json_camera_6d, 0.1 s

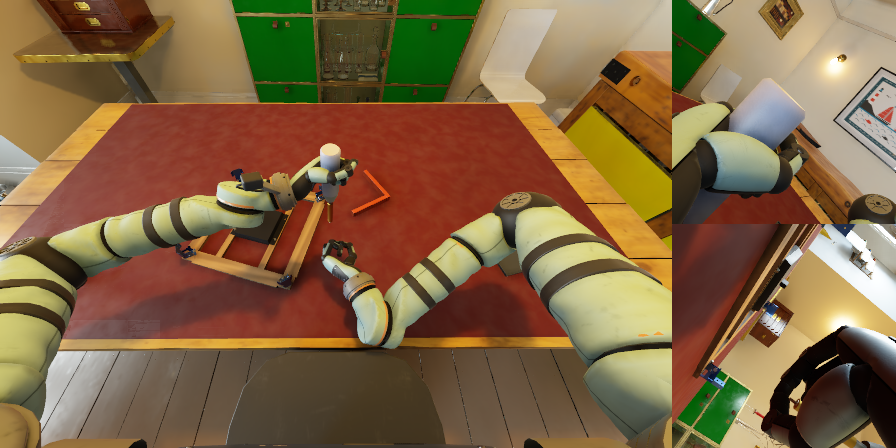R 12 37 530, 17 -72 67, -98 -19 5, 0, tips 15 35 90, 17 43 91, 6 37 54. L 39 -75 372, 94 26 -20, -32 84 -44, 0, tips 30 -55 85, 17 -29 60, 4 -29 60. Base. Head 0 46. Camera 543, 0 -55 -84
{"right": {"position": [0.012, 0.037, 0.530], "rotation": [-0.096, 0.669, 0.737, -0.980, -0.194, 0.048], "gripper": 0.000, "thumb": [0.015, 0.035, 0.090], "index": [0.017, 0.043, 0.091], "middle": [0.006, 0.037, 0.054]}, "left": {"position": [0.039, -0.075, 0.372], "rotation": [-0.054, -0.479, -0.876, -0.325, 0.838, -0.438], "gripper": 0.000, "thumb": [0.030, -0.055, 0.085], "index": [0.017, -0.029, 0.060], "middle": [0.004, -0.029, 0.060]}, "base": [0.000, 0.000, 0.000], "head": [-0.002, 0.802]}

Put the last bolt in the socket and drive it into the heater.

{"right": {"position": [0.023, 0.033, 0.519], "rotation": [-0.131, 0.704, 0.699, -0.972, -0.228, 0.048], "gripper": 0.001, "thumb": [0.015, 0.029, 0.090], "index": [0.016, 0.050, 0.092], "middle": [0.006, 0.036, 0.059]}, "left": {"position": [0.020, -0.086, 0.375], "rotation": [-0.052, -0.482, -0.874, -0.292, 0.845, -0.449], "gripper": 0.000, "thumb": [0.029, -0.059, 0.084], "index": [0.018, -0.037, 0.046], "middle": [0.004, -0.038, 0.048]}, "base": [0.000, 0.000, 0.000], "head": [-0.004, 0.802]}
